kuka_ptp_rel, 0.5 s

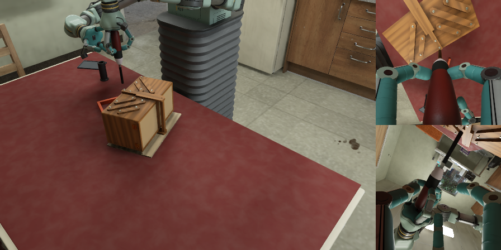R joints 64 35 -62 83 -53 60 0, 563 -15 344, 1 100 -10, -100 1 0, 70, tips 0 -43 147, 37 22 146, -37 21 146. L joints 105 14 -93 70 -118 119 35, 573 68 352, -1 3 -100, 94 34 0, 25, tips 0 23 132, 18 -9 131, -17 -8 131. Torso joints 400. Base. Camera 1199 1000 835, -58 -54 -61, -67 74 -1

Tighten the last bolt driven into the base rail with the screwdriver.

R: PTP_REL {A1 -0.23, A2 -0.47, A3 -0.20, A4 -0.08, A5 -0.25, A6 -0.45, A7 -0.11}
R: GRIP(70.9)
L: PTP_REL {A1 -0.35, A2 0.36, A3 0.20, A4 1.22, A5 -0.42, A6 -0.69, A7 1.22}
L: GRIP(10.4)
